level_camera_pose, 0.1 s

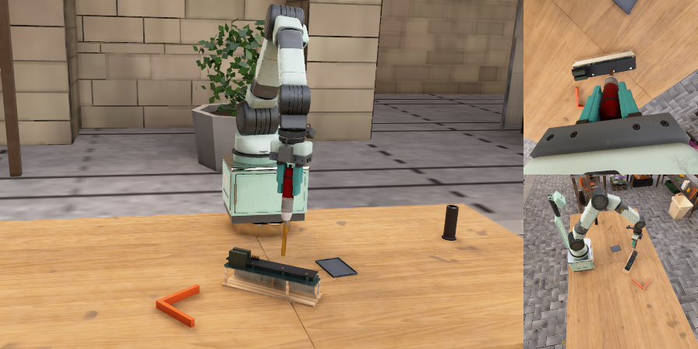R 80 410 1381, -1 100 0, 91 1 -41, 30. Camera 693, 1 26 97, 100 -3 0
R520602595499600500591501459030

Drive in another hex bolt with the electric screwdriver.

R522602590502600506591501459000
